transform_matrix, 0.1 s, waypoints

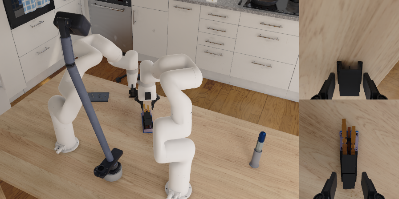R 424 23 128, 0 -1 -100, 54 -84 0, 48. L 628 236 40, 0 0 -100, 89 46 0, 54. Camera -847 -647 1240, 71 37 -60, 46 -89 0
right matrix: 0.844 0.536 -0.005 0.424 0.536 -0.844 -0.007 0.023 -0.008 0.003 -1.000 0.128; gripper: 0.048
left matrix: -0.459 0.888 -0.001 0.628 0.888 0.459 0.000 0.236 0.000 -0.001 -1.000 0.040; gripper: 0.054

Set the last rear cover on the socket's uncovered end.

right matrix: 0.844 0.536 -0.008 0.424 0.536 -0.844 0.002 0.023 -0.006 -0.006 -1.000 0.128
left matrix: -0.463 0.887 -0.002 0.628 0.887 0.463 -0.002 0.236 -0.001 -0.003 -1.000 0.042; gripper: 0.014
